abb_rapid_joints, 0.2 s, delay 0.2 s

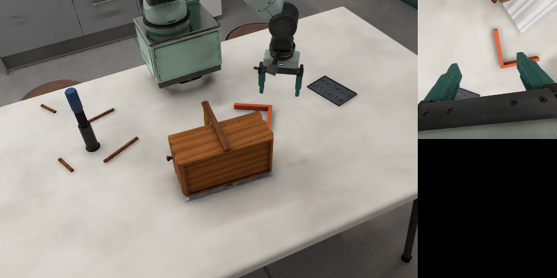R joints 2 44 36 106 -36 42 -90, 431 167 177, -1 1 -100, -59 -81 0, 94. Camera 1240 -336 920, -67 22 -70, 38 92 -8
MoveAbsJ [1.7,44.3,35.5,105.9,-36.3,42.3,-89.9], vmax, fine, tool0;
g_MoveTo 93.7;

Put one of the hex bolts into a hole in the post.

MoveAbsJ [-13.5,47.5,30.4,102.1,-34.5,40.2,-69.3], vmax, fine, tool0;
